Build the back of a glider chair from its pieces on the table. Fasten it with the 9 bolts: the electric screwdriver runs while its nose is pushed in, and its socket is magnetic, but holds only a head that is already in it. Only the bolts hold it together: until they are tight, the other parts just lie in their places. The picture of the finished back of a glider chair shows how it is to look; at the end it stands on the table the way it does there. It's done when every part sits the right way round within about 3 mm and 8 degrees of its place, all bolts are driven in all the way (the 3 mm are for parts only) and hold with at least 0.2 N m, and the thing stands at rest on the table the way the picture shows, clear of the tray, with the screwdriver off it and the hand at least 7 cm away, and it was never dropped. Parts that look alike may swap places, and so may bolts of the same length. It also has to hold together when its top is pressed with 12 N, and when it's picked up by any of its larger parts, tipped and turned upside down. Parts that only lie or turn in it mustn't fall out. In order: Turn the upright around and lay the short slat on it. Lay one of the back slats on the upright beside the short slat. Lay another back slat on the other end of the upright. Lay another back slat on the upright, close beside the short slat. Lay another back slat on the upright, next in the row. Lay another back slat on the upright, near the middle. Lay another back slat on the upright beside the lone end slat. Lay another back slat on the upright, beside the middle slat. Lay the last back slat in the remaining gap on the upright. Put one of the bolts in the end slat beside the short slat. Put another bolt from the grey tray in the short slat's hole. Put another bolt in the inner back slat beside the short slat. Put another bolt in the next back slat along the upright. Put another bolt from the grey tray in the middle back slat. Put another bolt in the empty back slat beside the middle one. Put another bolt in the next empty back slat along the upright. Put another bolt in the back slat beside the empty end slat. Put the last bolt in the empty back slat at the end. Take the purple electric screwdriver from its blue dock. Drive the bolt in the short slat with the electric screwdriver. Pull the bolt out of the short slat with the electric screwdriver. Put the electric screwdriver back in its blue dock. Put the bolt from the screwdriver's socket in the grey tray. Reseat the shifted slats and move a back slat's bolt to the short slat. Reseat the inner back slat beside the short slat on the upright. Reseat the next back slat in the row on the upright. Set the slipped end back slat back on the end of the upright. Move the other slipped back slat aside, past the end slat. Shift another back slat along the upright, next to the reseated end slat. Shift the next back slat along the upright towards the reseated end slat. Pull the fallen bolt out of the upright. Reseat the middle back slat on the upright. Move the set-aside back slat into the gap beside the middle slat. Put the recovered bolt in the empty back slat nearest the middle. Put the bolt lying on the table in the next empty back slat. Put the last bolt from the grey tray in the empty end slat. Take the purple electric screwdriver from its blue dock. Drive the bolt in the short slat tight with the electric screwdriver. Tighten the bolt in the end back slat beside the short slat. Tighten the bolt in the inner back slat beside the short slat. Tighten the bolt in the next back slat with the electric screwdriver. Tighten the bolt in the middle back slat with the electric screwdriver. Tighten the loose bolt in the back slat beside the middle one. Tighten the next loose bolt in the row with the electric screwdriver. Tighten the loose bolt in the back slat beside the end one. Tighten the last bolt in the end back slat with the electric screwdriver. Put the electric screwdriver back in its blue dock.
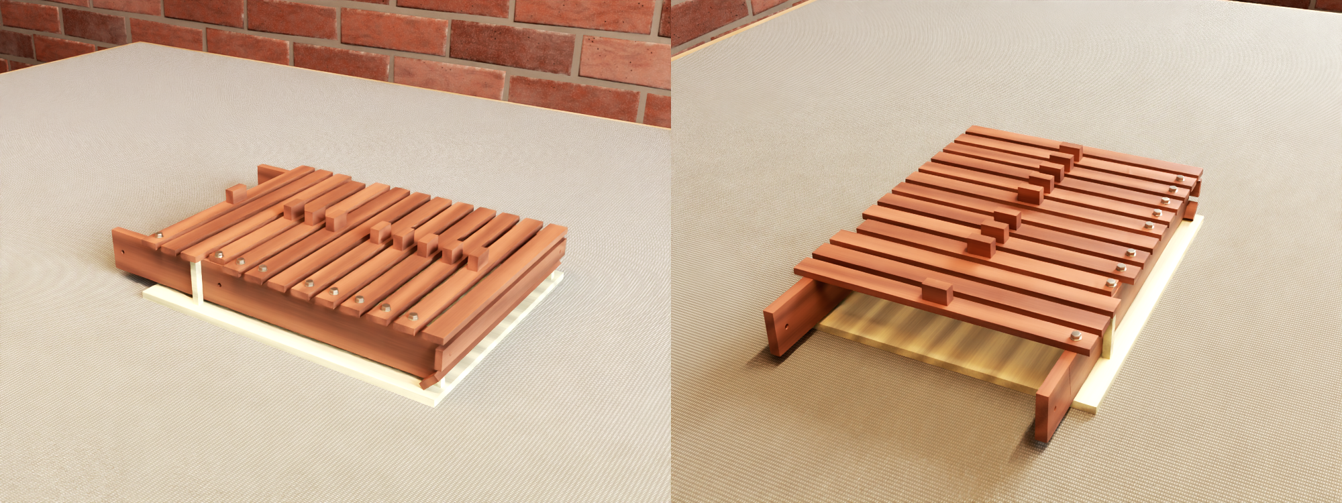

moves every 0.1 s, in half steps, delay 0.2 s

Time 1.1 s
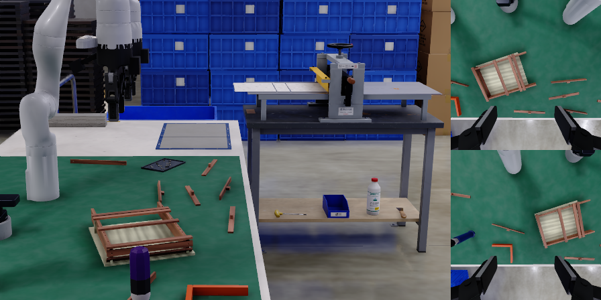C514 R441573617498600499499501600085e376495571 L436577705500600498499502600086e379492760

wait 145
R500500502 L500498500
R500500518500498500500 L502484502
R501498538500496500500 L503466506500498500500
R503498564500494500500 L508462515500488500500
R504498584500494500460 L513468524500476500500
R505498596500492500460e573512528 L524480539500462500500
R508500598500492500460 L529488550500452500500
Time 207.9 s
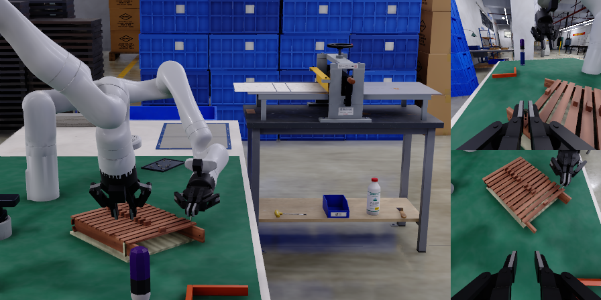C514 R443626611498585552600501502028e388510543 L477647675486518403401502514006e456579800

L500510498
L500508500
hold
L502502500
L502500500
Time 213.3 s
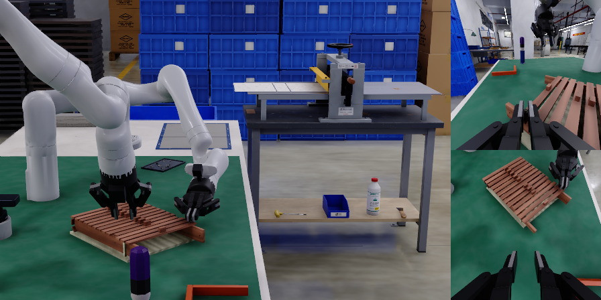C514 R443626611498585552600501502028e388510543 L477651675486518403401502514006e457582799

hold
hold
L501494508
L503482522
L511472547506498499500
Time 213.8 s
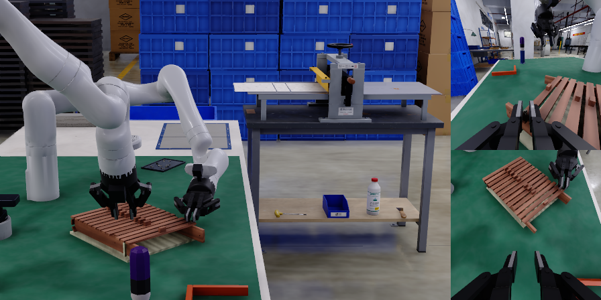C514 R443626611498585552600501502028e388510543 L477651675486518403401502514010e457582799

L516470572516498498500
L521474594522496499500
L522482604528494500500
L521486606530494500500
L521484608528494498500
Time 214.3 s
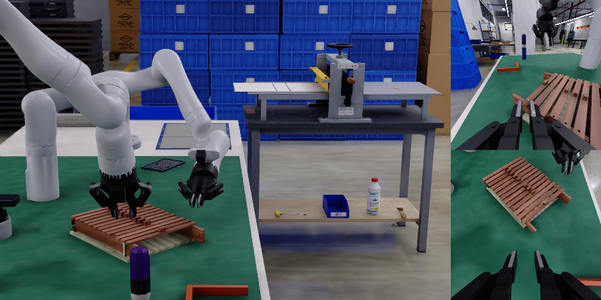C514 R443626611498585552600501502028e388510542 L481645690489527404401501512010e451568806

L515486609528494500500e456416502
L515488609528492500500
L513490607526492500500
L510496614527492502500
L507494612525492503500
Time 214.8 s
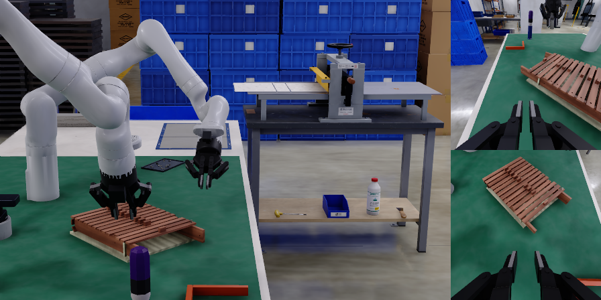C514 R443626611498585552600501502028e388510542 L485640719496551414400499505010e439544809

L505492610525492503500e467454493
L501496611525490503500
L497500611525490503500
L494504614523490505500
L493504610523490505500
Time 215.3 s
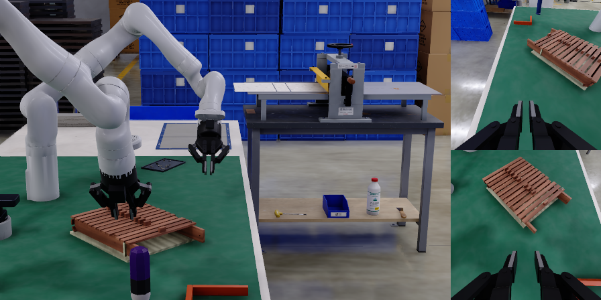C514 R443626611498585552600501502028e388510543 L487639746501567426400497497010e429531809

L491506610523490503500
L489508609523490503500
L485510611523488505500
L483508611521488505500
L477512612521488505500e486490502
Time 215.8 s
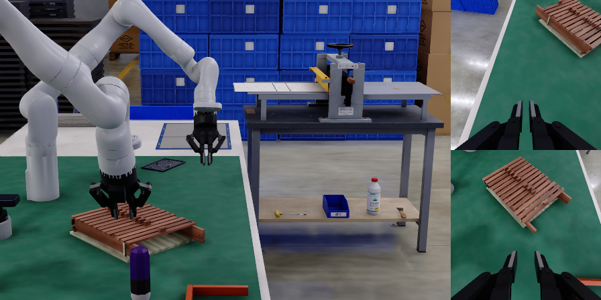C514 R443626611498585552600501502028e388510543 L484640779505583444401496485010e422525811

L471516611521488505500
L470514603521488505500
L468514605521486505500
L464514606521486505500
L460518604521486505500
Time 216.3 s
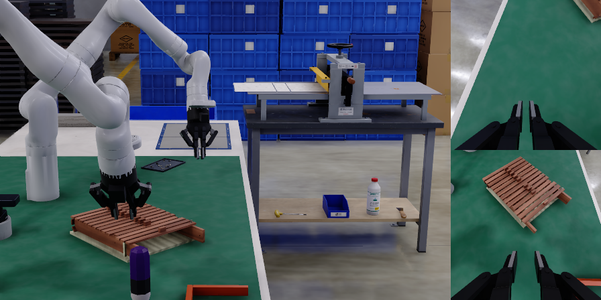C514 R443626611498585552600501502028e388510543 L479643806507591459404496474010e417523812

L458518603521486505500
L455516599519486505500
L453514597519486505500e495498505
L449514600519486505500
L447516598519486505500
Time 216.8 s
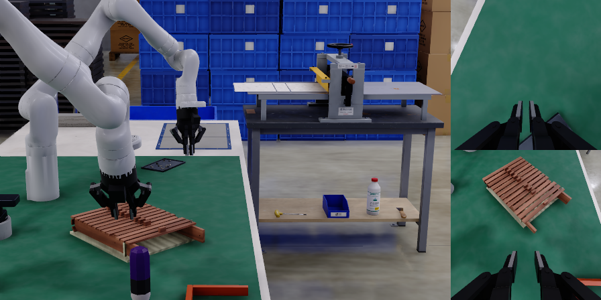C514 R443626611498585552600501502028e388510543 L468647834507597478408497460010e414522815

L446518592519484505500
L450520578517486506500
L460518562513490504500
L474518542510494503500
L483518527506496501500
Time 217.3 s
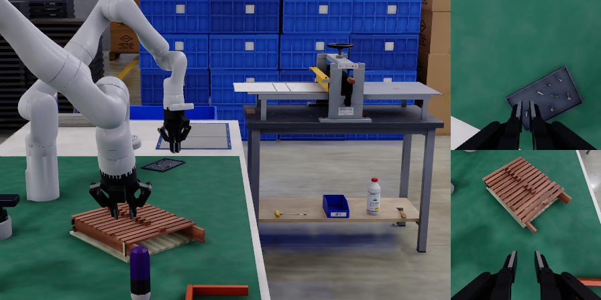C514 R443626611498585552600501502028e388510543 L453652862503600496415501447010e412523819

L491518509504498501500
hold
L502504500500500500500
hold
hold
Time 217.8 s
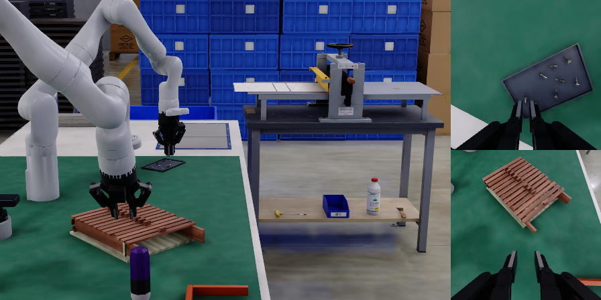C514 R443626611498585552600501502028e388510543 L449656868502600501417502444010e413525820

hold
hold
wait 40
L501506494
L505514489
L506520487500502500500
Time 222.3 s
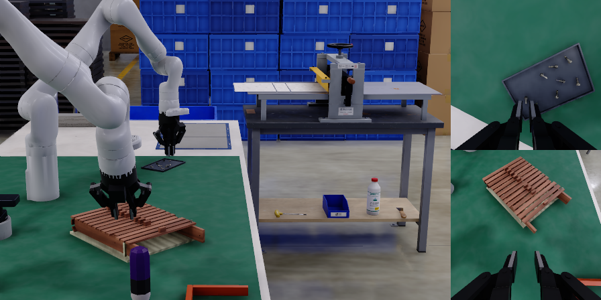C514 R443626611498585552600501502028e388510543 L449656868502600501417502444010e413525821

L503518492
L501516496500502500500
L502514498
L500512498
L500508500
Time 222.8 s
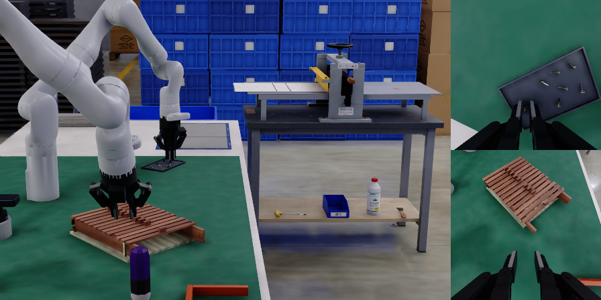C514 R443626611498585552600501502028e388510543 L450660866502600501417502445010e414527821

hold
L502504500
hold
L500504500500500500495
L500504500500500500495
L500504500500500500495
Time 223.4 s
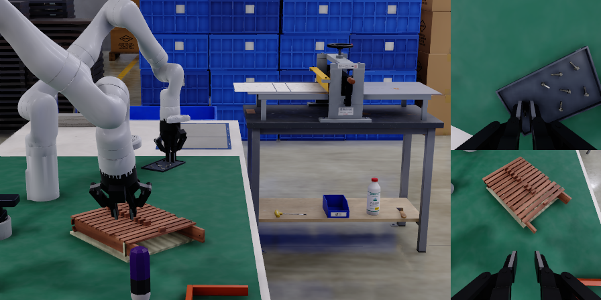C514 R443626611498585552600501502028e388510543 L450662866502600501416502445010e415528822

hold
L500502500
L500492500
L500482498
L502474498
L501478496
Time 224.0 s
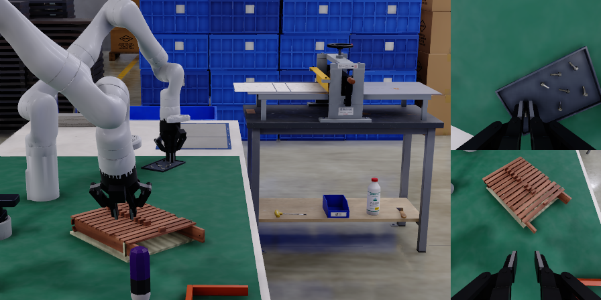C514 R443626611498585552600501502028e388510543 L450661866501600501416502445006e415528821

L501484494
L501488494
hold
hold
hold
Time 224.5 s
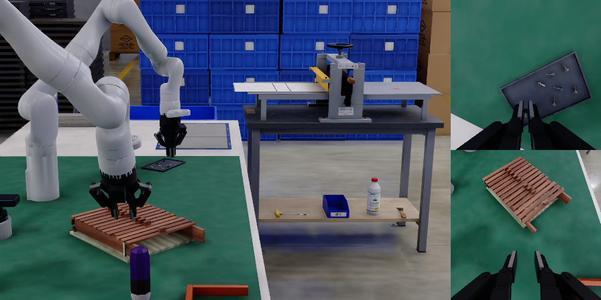C514 R443626611498585552600501502028e388510543 L450657864502600501416502445006e413524819

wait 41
L500494500
L502476498
L508460487498502498500
L528462456492508497500e499482478
L542476424484514498500
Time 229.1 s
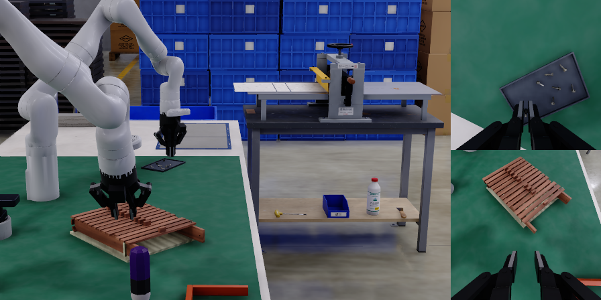C514 R443626611498585552600501502028e388510543 L450656864501600501416502445006e413523818

L551484404482516499500
L549484404482516499500
L549486400478516499500
L543488401478516499500
L541488399477516497500
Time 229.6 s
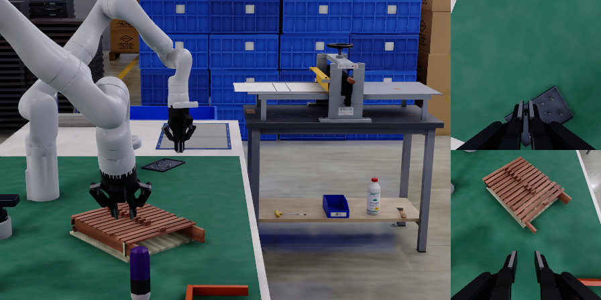C514 R443626612498585552600501502028e388510543 L461648845503599488411497455006e413520813

L538486396477516497500
L532484397478514499500
L530482393478514499500
L526482395477514497500
L524484396477514497500e519508489
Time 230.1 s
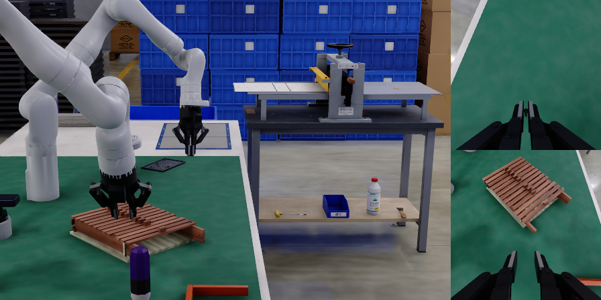C514 R443626611498585552600501502028e388510543 L471644818501595468405491470006e417522812

L519486392476514499500
L519486388476514499500
L513488393478514499500
L509490388476514499500
L507494388476514499500
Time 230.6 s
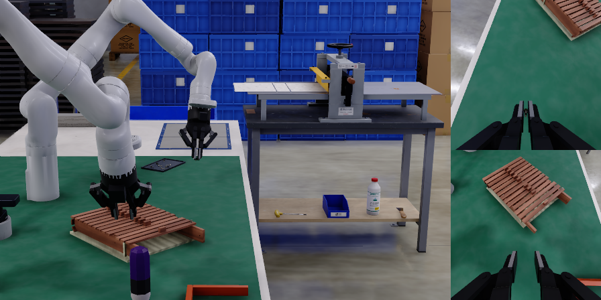C514 R443626611498585552600501502028e388510543 L477640792498587451402488483006e421524809

L507496390473512498500
L503496391473512498500
L499500393474512500500
L496502387474514500500
L493508390474512500500e540544494
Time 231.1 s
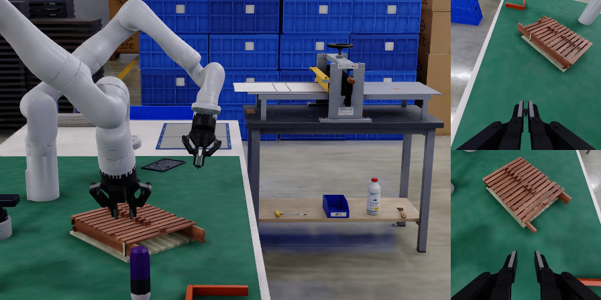C514 R443626611498585552600501502028e388510543 L479638759491573432401487500006e428530808

L491508390472512500500
L487506391470512500500
L485506393470510500500
L481510396470510500500
L477512396468510500500e545578492
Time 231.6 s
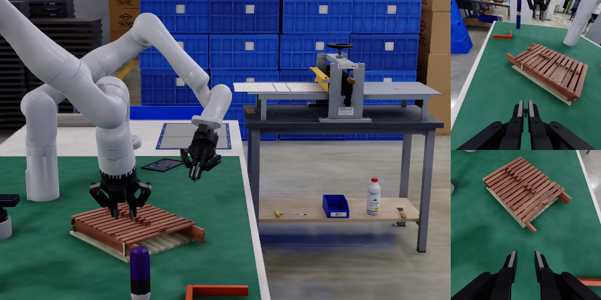C514 R443626611498585552600501502028e388510543 L477639729481554418402489516006e438542807

L476514398468510502500
L476514402468510502500
L480516412472508502500
L480518428480504503500
L484516444486502502500
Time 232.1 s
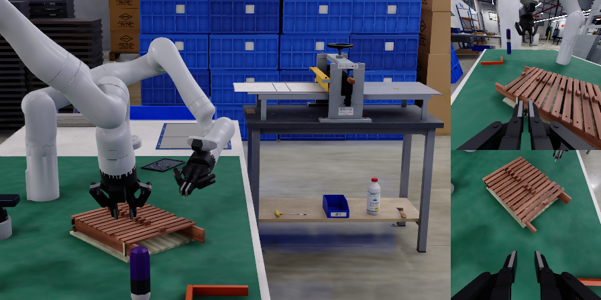C514 R443626611498585552600501502028e388510543 L472642704472531409404493527006e450563804

L489514463
L495514478496500501500
L499508490
L497506494
hold
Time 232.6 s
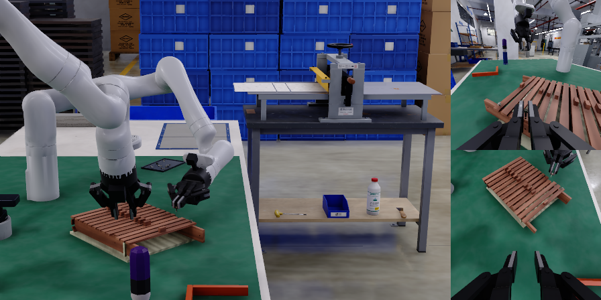C514 R443626611498585552600501502028e388510543 L468646688469517407405496531006e456576800

hold
hold
hold
L500500500
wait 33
L500504498
L498508498
L496510499
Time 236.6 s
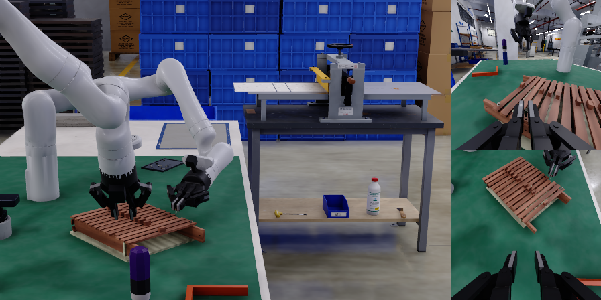C514 R443626611498585552600501502028e388510543 L468647687469517407405496531006e456577800

L498508500
L500508500
L500506500
hold
L502500500
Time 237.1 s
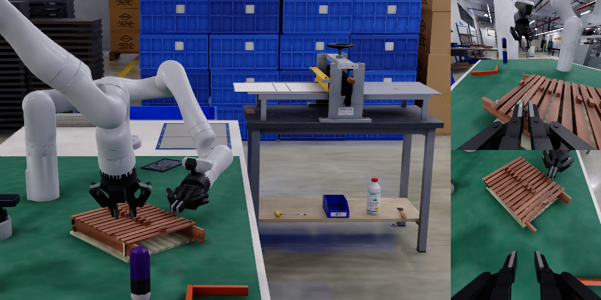C514 R443626611498585552600501502028e388510543 L467649687469517407405496531006e456579799

hold
L502500502
L498500502
L496500503
L496500501
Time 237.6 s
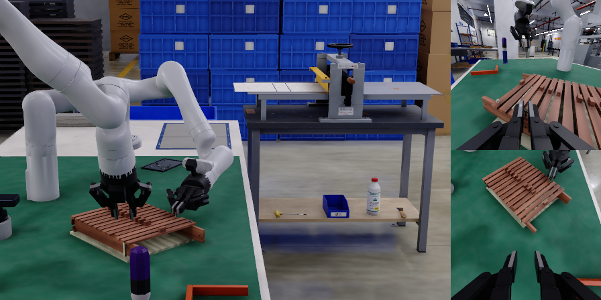C514 R443626611498585552600501502028e388510543 L467650687468517407405496531006e456579799

hold
L500498498
hold
L502498498
L504500497
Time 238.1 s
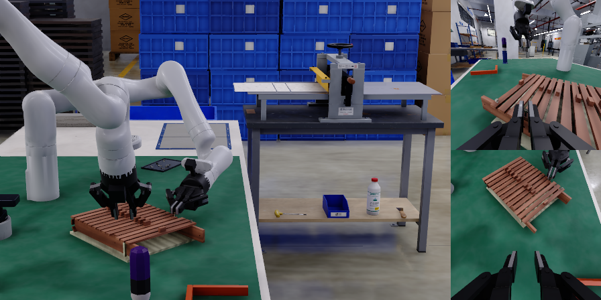C514 R443626611498585552600501502028e388510543 L467650687469517407405496531006e456579800

L504500499
hold
L498502502
L496504501
L496506501
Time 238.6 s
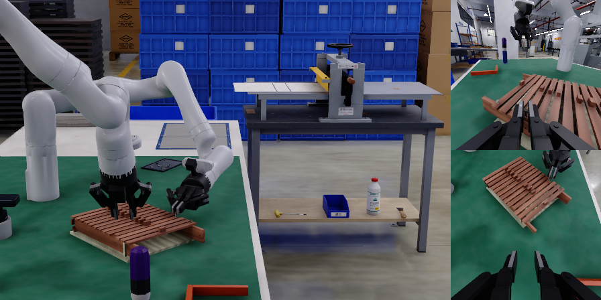C514 R443626611498585552600501502028e388510543 L467649686468517407405496531006e456579799

L498506498
hold
L500502500
hold
hold
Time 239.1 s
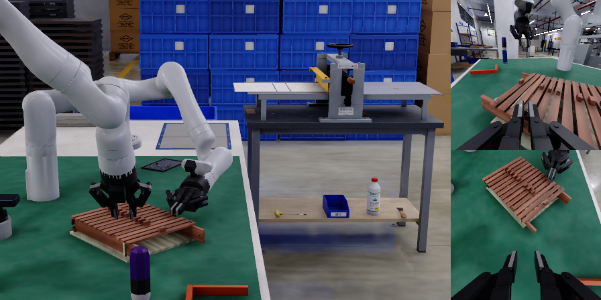C514 R443626611498585552600501502028e388510543 L467651686469517407405496531006e456580799

hold
hold
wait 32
L500500500500500500504
hold
hold
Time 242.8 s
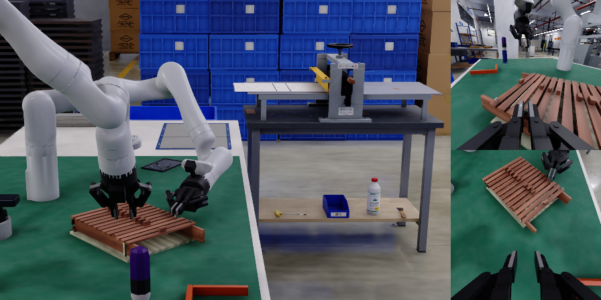C514 R443626611498585552600501502028e388510543 L467651687469517407405496531006e456580800

hold
L500498502
L506488515
L510476531504498501500
L510476545517494518500
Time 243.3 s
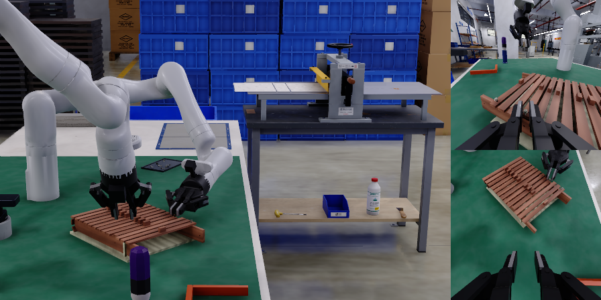C514 R443626611498585552600501502028e388510543 L467650687468517407405496531011e456580800

L501482550529490534500e484416488
L500488555536486541500
L497488553536484541500
L496492555536482541500
L496492559536480541500
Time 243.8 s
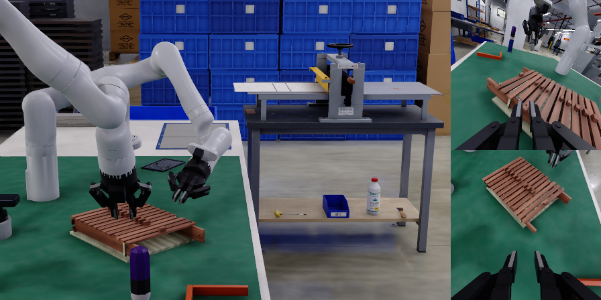C514 R443626611498585552600501502028e388510542 L468645700471529409407467519011e452563800

L494492561534480542500
L495492565534478540500e473434478
L497492567535476537500
L497490567535472537500
L495492567534470540500
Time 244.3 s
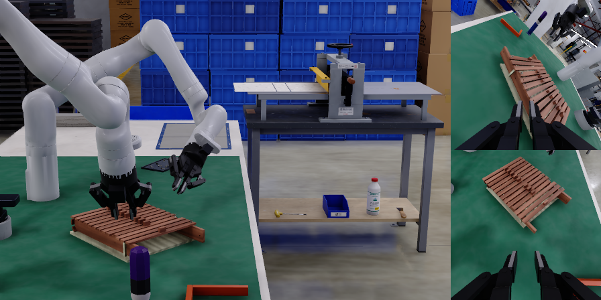C514 R443626611498585552600501502028e388510542 L467643714474545415424436489011e445544796

L496492573534468538500
L495492579534466538500
L495492581534464538500
L498494585533462536500
L496496587533460534500
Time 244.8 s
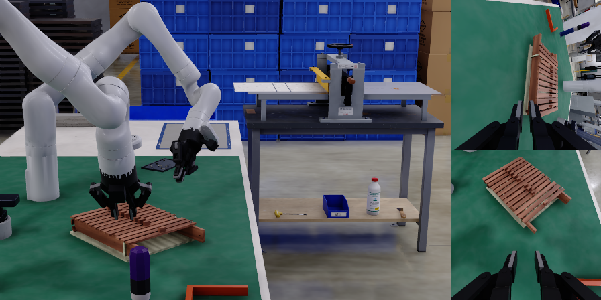C514 R443626611498585552600501502028e388510542 L465640736479564426464424445011e436530791

L493498592533456536500
L491500592533454534500
L489502594533452532500
L489502592530450530500e487482480
L487502593530450530500
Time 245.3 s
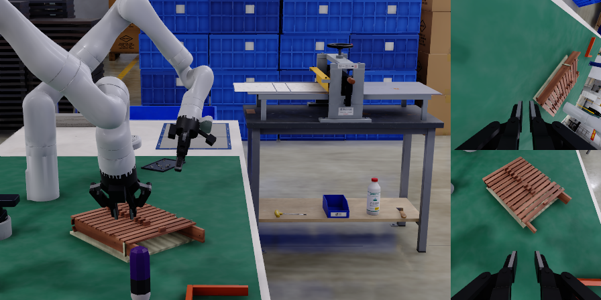C514 R443626611498585552600501502028e388510543 L464639760483578439515441420011e429521787

L485504593530448528500
L485506593530446526500
L483508593528444524500
L482510591527444522500
L479512594527442520500
